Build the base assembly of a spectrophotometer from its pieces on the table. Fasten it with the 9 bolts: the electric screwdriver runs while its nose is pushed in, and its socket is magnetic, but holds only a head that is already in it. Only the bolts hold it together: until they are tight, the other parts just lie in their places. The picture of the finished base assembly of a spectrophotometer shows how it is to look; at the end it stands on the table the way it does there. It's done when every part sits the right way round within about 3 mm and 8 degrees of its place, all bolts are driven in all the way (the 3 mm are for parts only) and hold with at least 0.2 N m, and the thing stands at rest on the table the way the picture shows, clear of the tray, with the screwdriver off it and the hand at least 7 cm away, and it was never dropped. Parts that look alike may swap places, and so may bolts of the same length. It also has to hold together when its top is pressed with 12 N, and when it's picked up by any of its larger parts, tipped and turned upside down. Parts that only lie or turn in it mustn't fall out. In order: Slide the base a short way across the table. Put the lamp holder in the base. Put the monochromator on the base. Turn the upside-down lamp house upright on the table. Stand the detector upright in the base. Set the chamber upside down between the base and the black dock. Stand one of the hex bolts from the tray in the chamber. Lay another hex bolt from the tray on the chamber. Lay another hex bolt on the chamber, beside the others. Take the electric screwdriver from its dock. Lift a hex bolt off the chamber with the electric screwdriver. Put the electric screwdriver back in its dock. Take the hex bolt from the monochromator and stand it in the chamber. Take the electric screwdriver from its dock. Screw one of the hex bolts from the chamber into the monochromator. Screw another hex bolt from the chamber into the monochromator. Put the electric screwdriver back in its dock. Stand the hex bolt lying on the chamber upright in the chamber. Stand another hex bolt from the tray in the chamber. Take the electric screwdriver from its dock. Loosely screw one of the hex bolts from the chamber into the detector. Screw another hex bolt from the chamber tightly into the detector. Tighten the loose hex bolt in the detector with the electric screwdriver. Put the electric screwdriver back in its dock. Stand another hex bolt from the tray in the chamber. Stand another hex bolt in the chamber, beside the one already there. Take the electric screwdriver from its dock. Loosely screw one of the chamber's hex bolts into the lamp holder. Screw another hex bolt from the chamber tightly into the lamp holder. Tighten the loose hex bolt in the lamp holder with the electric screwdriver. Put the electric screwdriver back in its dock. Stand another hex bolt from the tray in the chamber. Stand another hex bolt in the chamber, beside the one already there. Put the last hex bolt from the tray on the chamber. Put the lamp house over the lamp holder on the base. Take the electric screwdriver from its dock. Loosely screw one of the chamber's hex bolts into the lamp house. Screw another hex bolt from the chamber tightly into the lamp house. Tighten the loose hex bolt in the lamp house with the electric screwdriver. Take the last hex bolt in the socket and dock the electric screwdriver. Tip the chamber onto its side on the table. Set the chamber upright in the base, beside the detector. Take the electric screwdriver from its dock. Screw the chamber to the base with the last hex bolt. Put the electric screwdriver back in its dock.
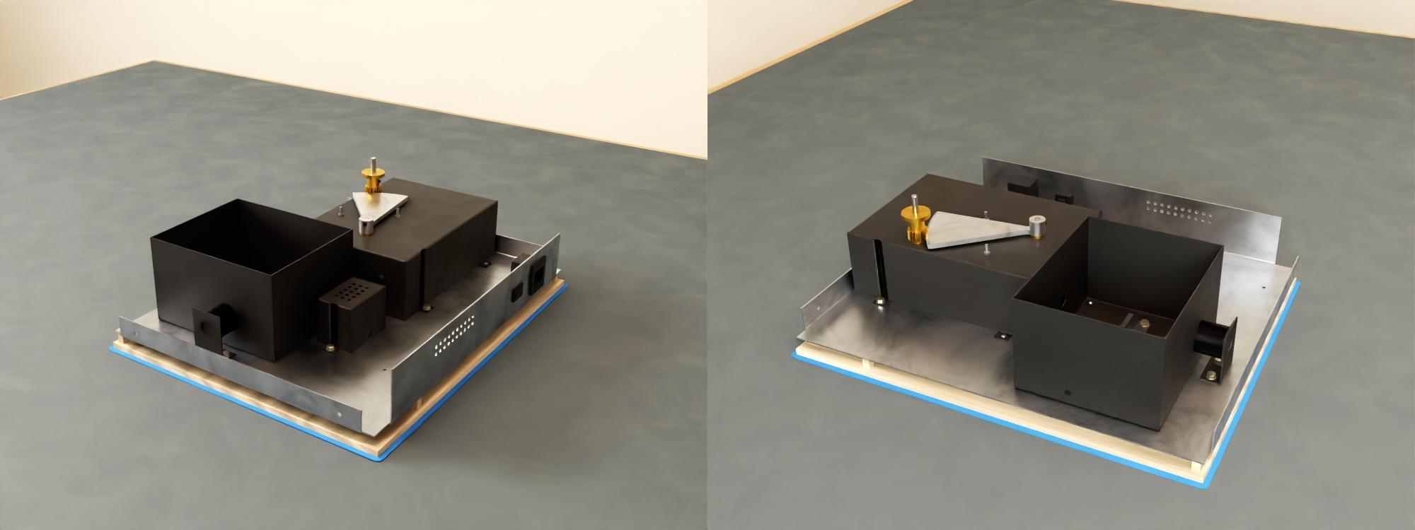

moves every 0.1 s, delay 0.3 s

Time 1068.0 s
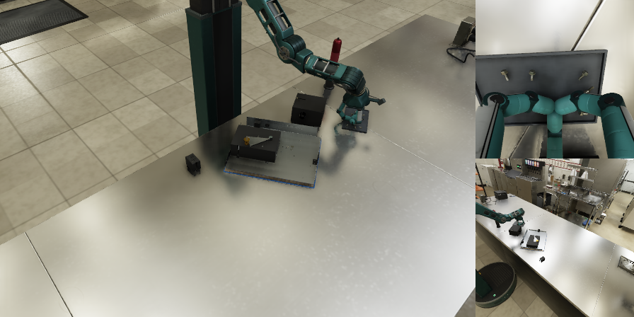C544 R613734544500600500423500437000t500490635i507504635m494504632e551672578

Ri489494490
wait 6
R500498501
R500494501
R499485500
R497477500500501500500
R490473502501507499500
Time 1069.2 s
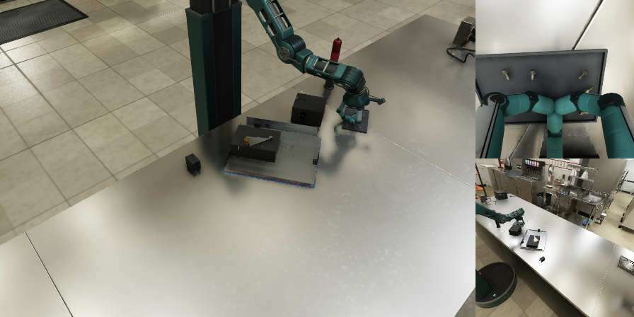C544 R613733544500600500423500437000t500490635i507504635m494504632e551672578

R480474504502513499500
R472476506503517499500
R470478507503519498500
R469480508502519498500
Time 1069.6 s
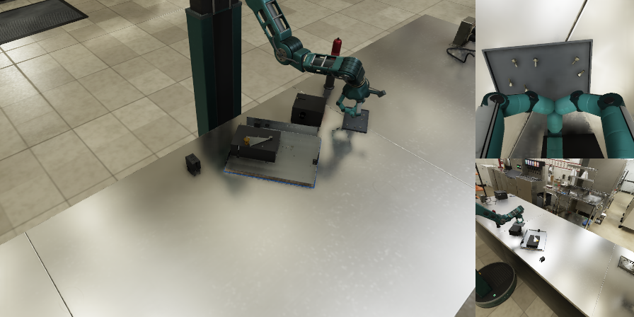C544 R609722545501600501417502444000t500490635i507504635m494504632e547676580

R468482509502519498500i489493489
R468486509501518497500
R468491509501518496500
R468495509501518496500
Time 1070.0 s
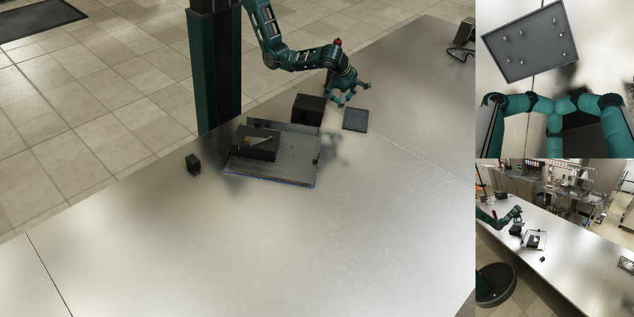C544 R596713549506600503405507470000t500490635i507504635m494504632e536684587

R467498509500518496500
R467501509499518495500
R467503508499518495500
R469504508500517495500t500507496
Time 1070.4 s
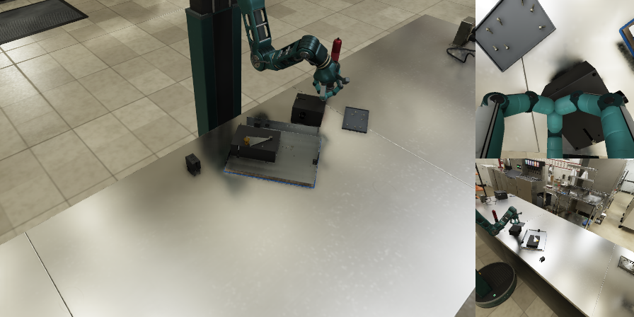C544 R582710553514599501401514496000t500490635i507504635m494504632e524691597

R471505508500517496500
R476505507499514497500
R482505506499510497500
R489503503499506498500
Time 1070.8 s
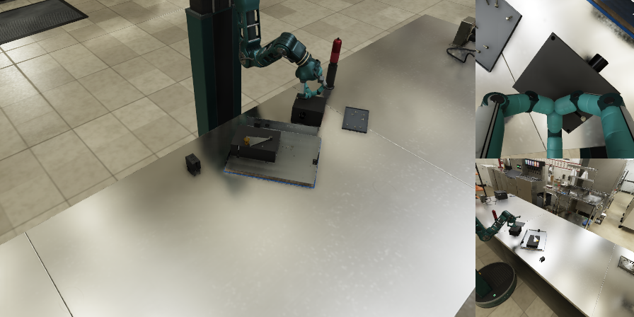C544 R569712557521598496405521522000t500490635i507504635m494504632e512695611

R496501501500503500500i489493489
hold
hold
hold
